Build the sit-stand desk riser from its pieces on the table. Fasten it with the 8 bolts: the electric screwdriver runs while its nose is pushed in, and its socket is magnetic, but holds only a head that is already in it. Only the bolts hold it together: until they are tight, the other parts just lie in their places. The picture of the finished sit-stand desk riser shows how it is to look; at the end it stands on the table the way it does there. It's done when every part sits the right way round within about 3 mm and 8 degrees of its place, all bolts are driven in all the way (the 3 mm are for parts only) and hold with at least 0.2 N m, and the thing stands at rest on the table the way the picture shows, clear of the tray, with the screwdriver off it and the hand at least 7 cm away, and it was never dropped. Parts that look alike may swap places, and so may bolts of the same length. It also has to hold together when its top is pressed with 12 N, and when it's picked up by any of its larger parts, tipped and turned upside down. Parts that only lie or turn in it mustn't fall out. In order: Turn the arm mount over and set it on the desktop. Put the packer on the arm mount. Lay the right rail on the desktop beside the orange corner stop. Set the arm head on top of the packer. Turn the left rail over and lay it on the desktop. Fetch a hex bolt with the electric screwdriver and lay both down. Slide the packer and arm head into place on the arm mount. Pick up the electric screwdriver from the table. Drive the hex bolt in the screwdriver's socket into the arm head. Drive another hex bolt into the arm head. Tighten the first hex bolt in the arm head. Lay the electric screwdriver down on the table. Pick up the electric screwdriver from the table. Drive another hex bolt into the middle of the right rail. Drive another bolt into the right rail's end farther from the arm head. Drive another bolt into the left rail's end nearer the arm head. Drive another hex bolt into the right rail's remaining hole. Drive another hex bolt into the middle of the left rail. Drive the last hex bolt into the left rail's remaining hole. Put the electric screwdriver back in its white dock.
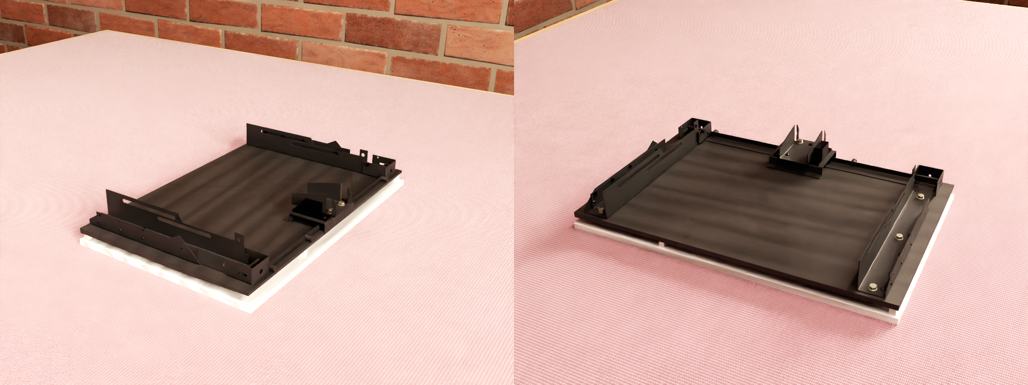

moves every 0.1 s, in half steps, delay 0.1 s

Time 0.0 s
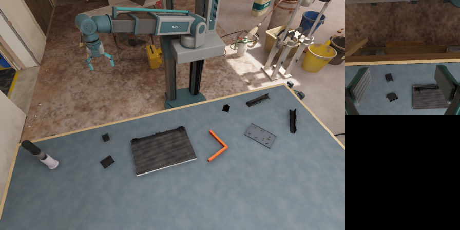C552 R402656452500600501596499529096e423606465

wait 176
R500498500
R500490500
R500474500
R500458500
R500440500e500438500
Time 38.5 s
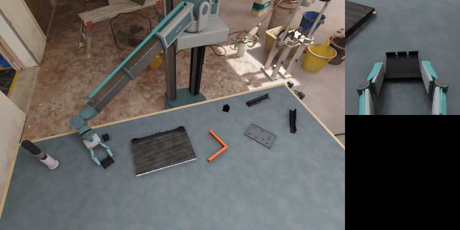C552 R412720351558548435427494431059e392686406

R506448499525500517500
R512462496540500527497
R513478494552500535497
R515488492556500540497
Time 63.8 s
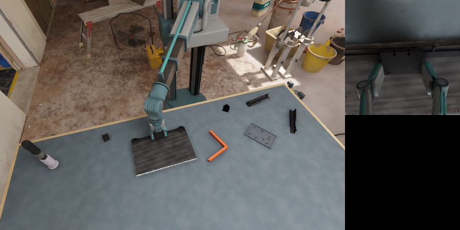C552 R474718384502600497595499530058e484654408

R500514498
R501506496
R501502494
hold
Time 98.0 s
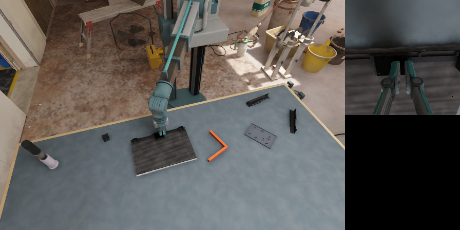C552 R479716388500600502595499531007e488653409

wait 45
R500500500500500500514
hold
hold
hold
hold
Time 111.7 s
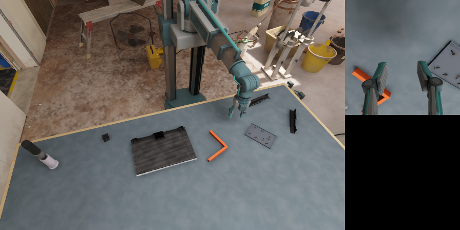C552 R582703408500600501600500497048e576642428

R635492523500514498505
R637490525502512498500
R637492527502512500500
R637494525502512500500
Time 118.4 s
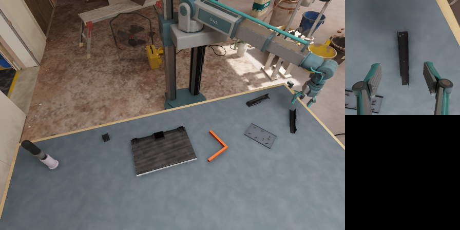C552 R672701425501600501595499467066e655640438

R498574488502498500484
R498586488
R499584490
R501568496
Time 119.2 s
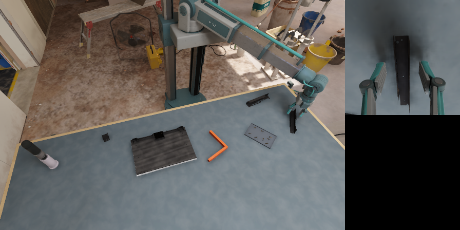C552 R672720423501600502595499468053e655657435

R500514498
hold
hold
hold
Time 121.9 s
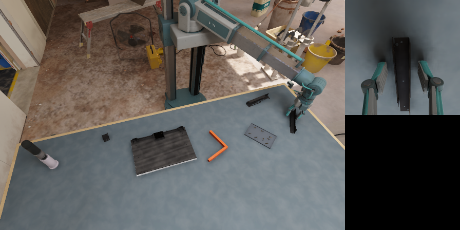C552 R672723422501600502595500468043e655660435

hold
hold
hold
hold
hold
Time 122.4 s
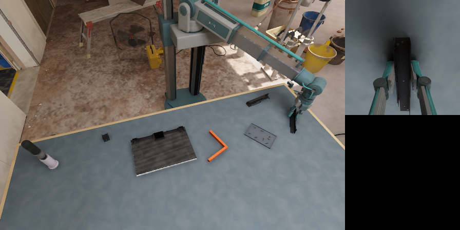C552 R672723422501600502595500468023e656660435

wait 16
R500486500
R500468500
R489446495500506500500
R472430490500512500500
R442438478500526500500
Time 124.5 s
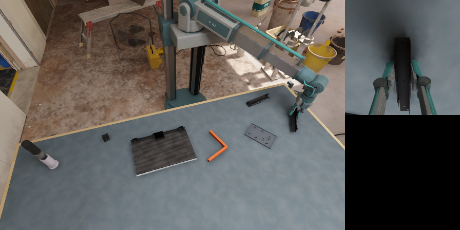C552 R671718422501600502594500467023e655657435

R413460468500538500500
R391482459500550500500
R380496455498556500500
R378500451498558500500
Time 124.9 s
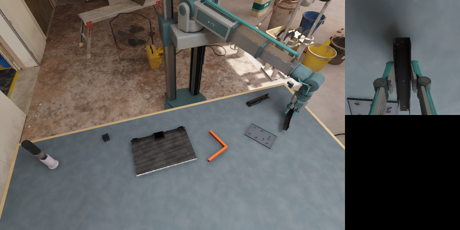C552 R659712417501600502586500448023e645650432

R378498451498558500500
R378496451500558500500
R378494451500558500500
R376492453500558500500
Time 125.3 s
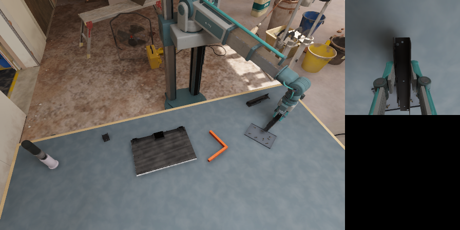C552 R641711410502600501565499424023e627649426

R374490454500558500500
R374488452500556502500
R375486447500556502500
R375486445500558502500
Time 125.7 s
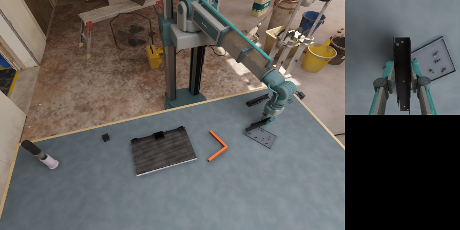C552 R622710402503600501539500408023e610648420

R375488445500558500500
R375490449500558500500
R378492451500558500500
R378494451500558502500
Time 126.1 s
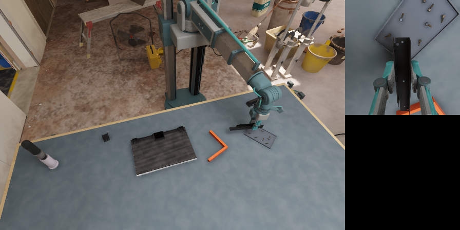C552 R604708393503600500508500400023e593646413

R377498449500558502500
R377498449500556502500
R377496449500556500500
R377492449500558500500
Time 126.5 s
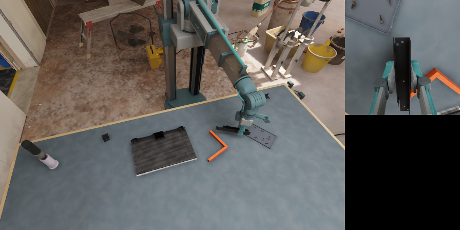C552 R585708384503600500477501403023e576646406

R376490451500558500500
R374492452500558502500
R372494452500558502500
R372498452500558502500
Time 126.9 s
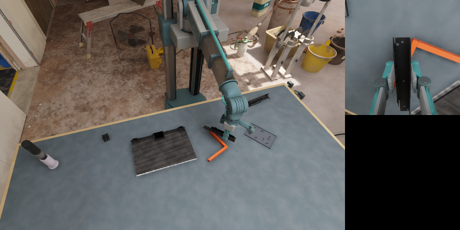C552 R566706375503600499448501415023e559645399

R370498452500558502500
R370496450500558502500
R371492450500556500500
R375490449502556500500
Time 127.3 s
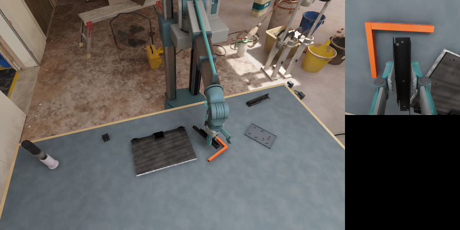C552 R546706366502600499424501435023e542645392

R379492449502556500500
R395504457502550502500
R417522468500540502500
R445536484500526502500
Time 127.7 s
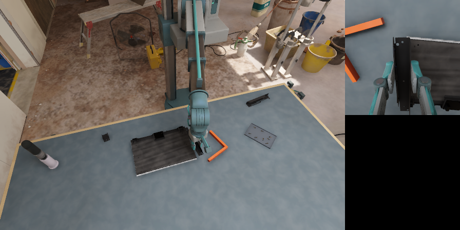C552 R527705358502600499408502460023e525644384

R469542494
R486532500500506500500
R496520503
hold
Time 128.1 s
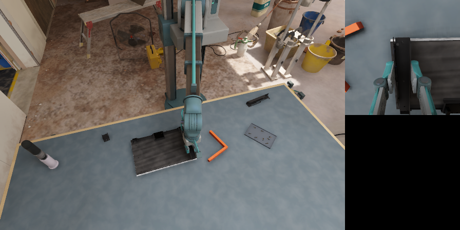C552 R522711356502600499405501468023e519649382

hold
R500500500
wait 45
R498502502
R497504508
R496510517
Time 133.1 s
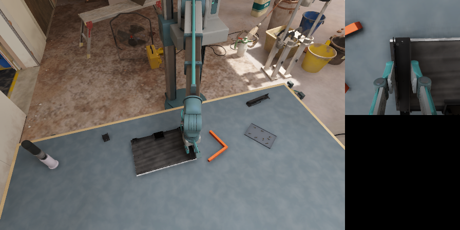C552 R522712356502600499405501468023e519650382

R494516527502500502500
R494520529
R495524521
R498524512
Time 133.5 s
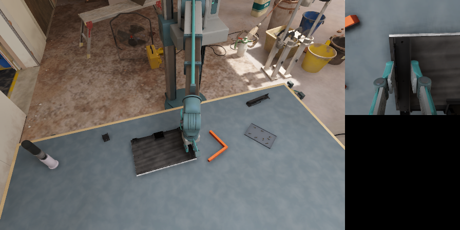C552 R521714359501600500405501468023e519652385

R499522504
R498520502
R498514500
R498510500
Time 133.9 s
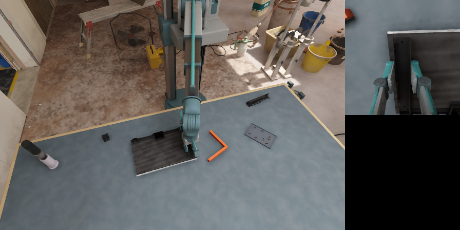C552 R521718361501600500405501468023e519655386

R500506500
hold
hold
hold
hold
R500504500
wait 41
R500504500500500500515
hold
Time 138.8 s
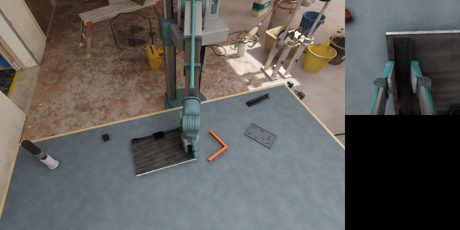C552 R520719361501600500405501469023e518656386

hold
hold
hold
hold
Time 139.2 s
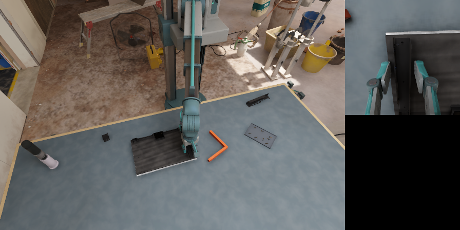C552 R520719361501600500405501469039e518656387

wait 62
R500496500
R500488500
R500474498
R496456499
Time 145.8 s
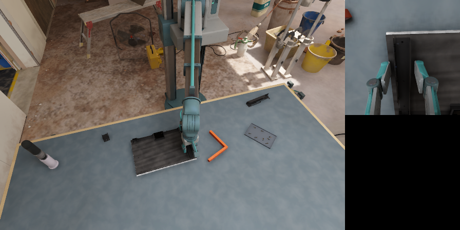C552 R520718361501600500405501469039e518656387

R482448501500500500504
R456452504
R427466511500498500500
R401480514500496500500
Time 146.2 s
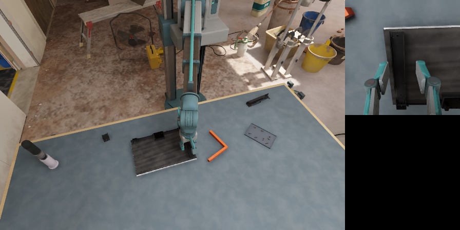C552 R517711361501600500405501469043e516650387

R384488519
R372492521500496500500
R367492519500496502505
R366494521500496502500
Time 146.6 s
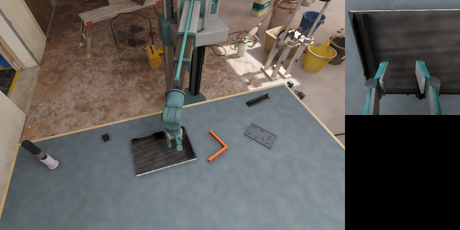C552 R499709364501600499406501467045e502647389

R368494521500496502500
R368492523
R368490525498496500505
R369488527
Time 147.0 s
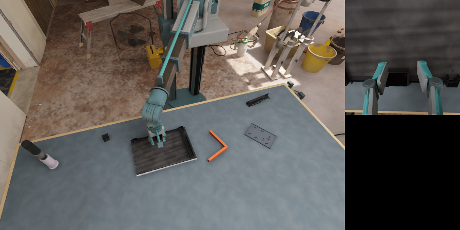C552 R478708367501600500406501465050e484646392

R371488527498496502500
R368492523500496502500
R367498519500496502505
R365500517500496502500
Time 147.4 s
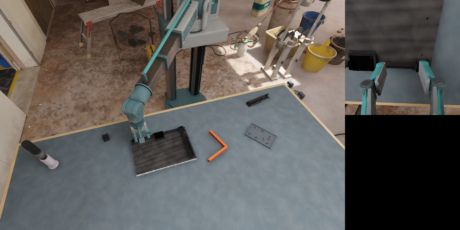C552 R458706371501600499407500463055e466645395

R365502518500496500500
R365502519500496500503
R366504523500496500505
R366502525500496502500
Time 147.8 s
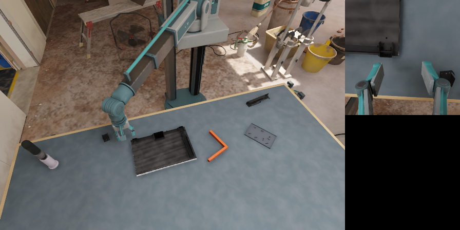C552 R437706374501600499408500461062e447645397

R368498525
R374496524500496502500
R390494520498496502503
R413494515
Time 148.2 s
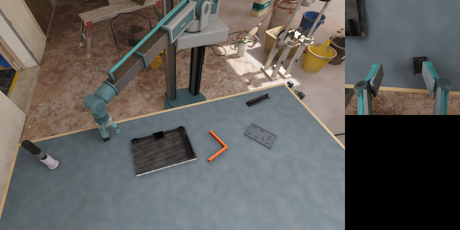C552 R416706378500600499409500459065e429645400

R441494509
R466496505
hold
hold
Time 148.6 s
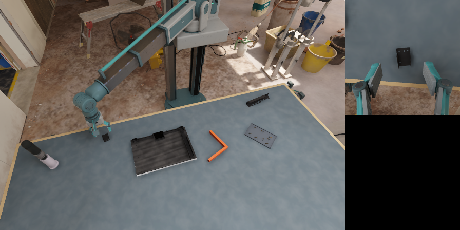C552 R407705379500600498409499458065e419644401

hold
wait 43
R500500500500500500503
R500508500500498500503
R498518502500498500491
